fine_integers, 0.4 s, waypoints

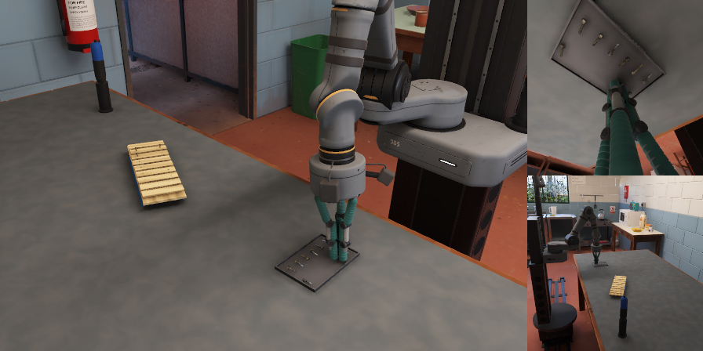R 439 54 16, 0 14 -99, -6 -99 -14, 5. Base. Camera 1069 501 612, -60 -63 -49, -73 68 1
43927,5439,1585,-30038,851,-2,473,0,0,0

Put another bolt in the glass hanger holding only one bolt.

43934,5541,1630,-30096,843,-86,1957,-2,-56,-2
